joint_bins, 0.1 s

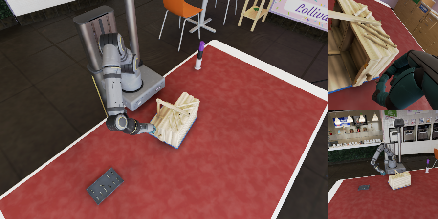R joints 57 29 13 100 36 70 -103, 389 -179 154, -15 20 -97, 70 71 4, 0, tips 15 33 90, 16 44 92, 6 37 58. Torso joints 517. Base. Camera 759 -494 946, -40 46 -79, 74 67 1

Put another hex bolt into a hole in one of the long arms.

128 114 129 143 138 112 133 0 128 128 128 128 128 128 128 128 128 128 128 128 128
